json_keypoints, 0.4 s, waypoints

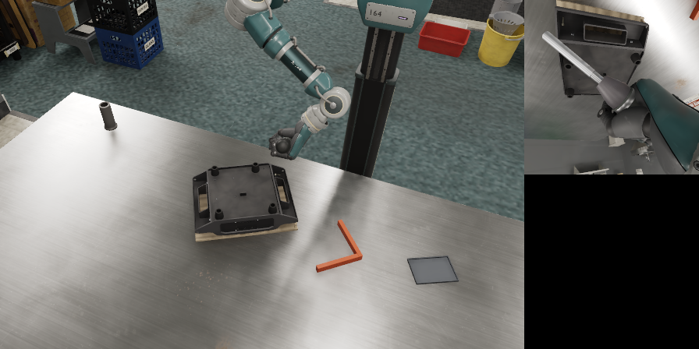R 519 -188 241, 19 -96 -20, 38 26 -89, 0, tips 36 63 103, 19 34 73, 5 33 72, -9 28 68, -21 28 67. Base. Camera 1330 145 1010, -65 -27 -71, -39 92 1
{"arm": {"points": [495.6, -73.2, 265.6, 515.0, -191.0, 250.1, 522.6, -185.7, 232.3], "thumb": [36.1, 62.8, 102.7], "index": [19.5, 34.3, 72.9], "middle": [5.4, 33.2, 72.2], "ring": [-8.8, 28.2, 68.3], "little": [-21.0, 28.0, 67.0]}, "base": [0.0, 0.0, 0.000]}

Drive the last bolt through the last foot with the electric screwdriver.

{"arm": {"points": [473.4, -87.6, 272.1, 498.7, -204.1, 255.1, 510.3, -197.6, 240.1], "thumb": [34.3, 65.1, 101.5], "index": [20.7, 42.3, 54.9], "middle": [4.6, 42.2, 56.3], "ring": [-10.4, 41.1, 55.0], "little": [-22.3, 40.8, 46.9]}}
